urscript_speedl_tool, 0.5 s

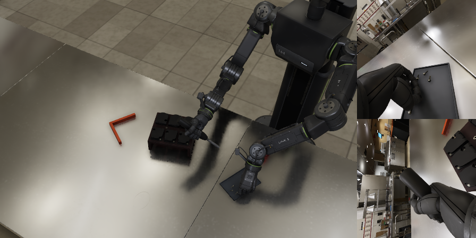R 48 1101 841, -6 -25 -97, -76 64 -12, 0, tips 30 55 85, 16 30 60, 5 28 59, -7 25 56, -18 25 53. L 253 1326 734, -8 100 3, 33 -1 95, 0, tips 15 -34 90, 16 -45 91, 5 -36 57, -8 -35 50, -18 -34 46. Base. Camera 1326, 0 76 65, 100 0 0

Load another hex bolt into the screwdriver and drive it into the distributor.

speedl(in_tool([0.000, 0.000, 0.000, 0.00, 0.00, 0.00]), a=5) # right
rq_move(255) # right
set_thumb([0.000, 0.000, 0.000]) # right
set_index([0.000, 0.000, 0.000]) # right
set_middle([0.000, 0.000, 0.000]) # right
set_ring([0.000, 0.000, 0.000]) # right
set_little([-0.001, 0.000, 0.004]) # right
speedl(in_tool([0.001, 0.002, -0.016, 0.00, 0.00, 0.00]), a=5) # left
rq_move(255) # left
set_thumb([0.000, 0.000, 0.000]) # left
set_index([0.000, 0.000, 0.000]) # left
set_middle([0.000, -0.002, 0.000]) # left
set_ring([-0.002, 0.000, -0.002]) # left
set_little([0.000, 0.000, 0.000]) # left
set_base([0.000, 0.000, 0.000])
